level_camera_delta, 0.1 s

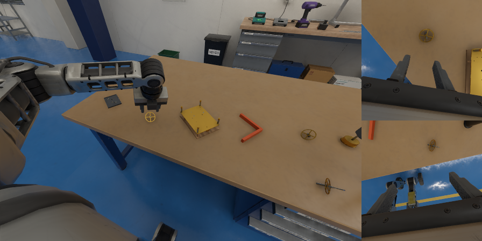R 424 208 151, 0 100 0, 92 0 -39, 110. L -126 360 426, -24 91 35, 95 15 26, 49. Base. Head 23 45. Camera 503, 0 71 71, 100 0 0

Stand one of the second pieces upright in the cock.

R500500500 L501516507512488500491
